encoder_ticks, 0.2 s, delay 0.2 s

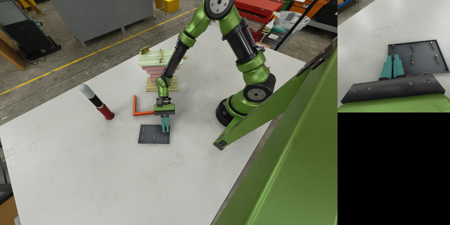R joints -11 45 26 115 27 57 23, 187 314 781, -59 51 -63, 65 76 0, 7. Camera 28 452 1291, 36 -36 -86, -71 -71 0
1926,2556,2343,3357,2353,2702,2307,7

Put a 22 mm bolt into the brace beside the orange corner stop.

1926,2558,2343,3357,2354,2700,2307,7
